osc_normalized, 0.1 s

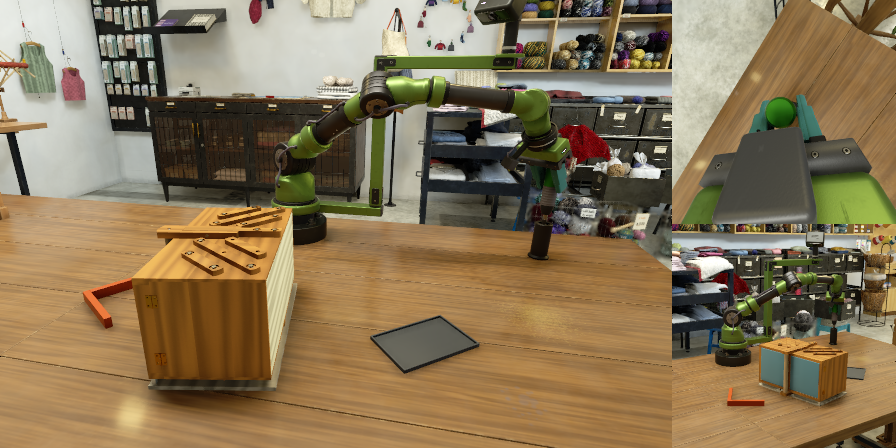R 15 627 184, -40 41 -82, 73 68 -2, 35. Camera 1021 324 400, -93 -19 -33, -21 98 1

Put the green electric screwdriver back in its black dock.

[0.001, -0.003, -0.043, 0.000, 0.000, 0.000, 0.46]
